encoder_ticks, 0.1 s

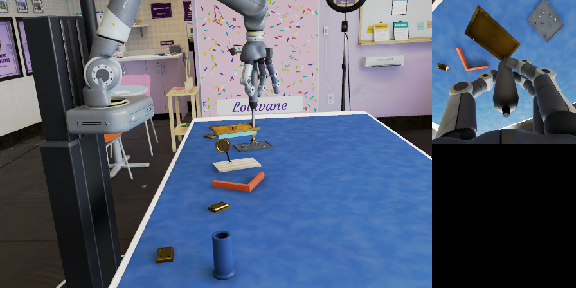R joints -27 20 -10 103 -15 70 -70, 541 173 274, -3 1 -100, 41 91 -1, 22, tips 0 -22 174, 30 12 177, 0 23 176, -30 95 176. Torso joints 747. Base. Camera 780 -1210 504, -26 92 -28, 96 26 -6
1735,2271,1935,3216,1882,2848,1256,22,0,-22,174,30,12,177,0,23,176,-30,95,176,747,0,0,2048

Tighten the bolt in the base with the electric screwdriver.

1735,2275,1935,3220,1885,2839,1259,7,0,-5,168,30,-2,171,0,6,170,-30,95,176,747,0,0,2048
